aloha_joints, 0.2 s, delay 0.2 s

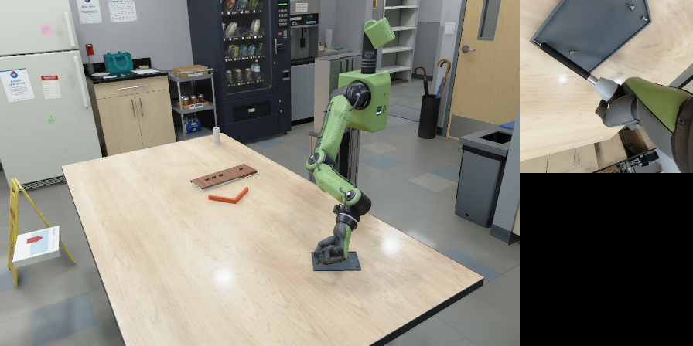R joints 21 51 61 -70 -67, 415 -744 81, -32 -93 -16, 56 -4 -83, 0, tips 35 64 102, 20 38 68, 6 37 67, -9 34 61. Torso joints 623. Base. Camera 1064 -1468 778, -71 59 -40, 65 76 -4
[0.372, 0.896, 1.065, -1.219, -1.171, 0.00, 0.035, 0.064, 0.102, 0.020, 0.038, 0.068, 0.006, 0.037, 0.067, -0.009, 0.034, 0.061, 0.623, 0.000, 0.000, 0.000]

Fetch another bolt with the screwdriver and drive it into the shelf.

[0.394, 0.889, 1.043, -1.212, -1.198, 0.00, 0.035, 0.065, 0.101, 0.021, 0.044, 0.058, 0.005, 0.046, 0.058, -0.010, 0.044, 0.054, 0.623, 0.000, 0.000, 0.000]
